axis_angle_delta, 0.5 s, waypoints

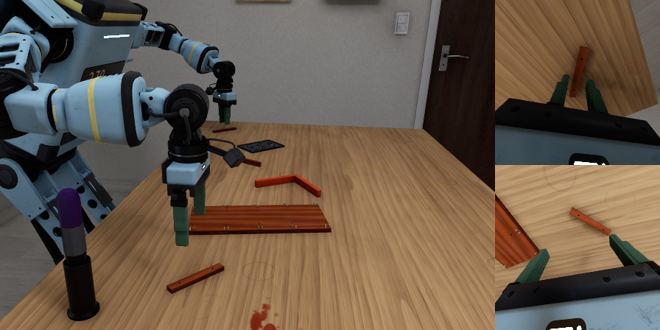R 501 -521 92, 0 0 -100, 0 -100 0, 110. L 374 506 44, 0 -1 -100, -68 73 -1, 32. Base. Camera 682 -1176 431, -12 94 -32, 99 13 1

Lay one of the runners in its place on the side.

right position: 0.0 0.0 0.0
left position: 0.1 0.0 -2.8; rotation: 0.99 -0.11 0.07 0.6
